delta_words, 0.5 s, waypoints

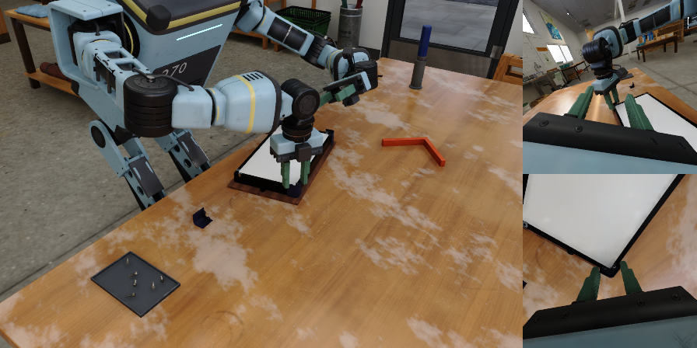R 78 595 884, 0 100 0, 93 0 37, 36. L 168 461 1044, -59 0 -81, -70 50 51, 56. Base. Camera 645, 0 55 84, 100 0 0

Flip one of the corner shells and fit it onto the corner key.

R away 1 tipaway 0 open 11 L right 0
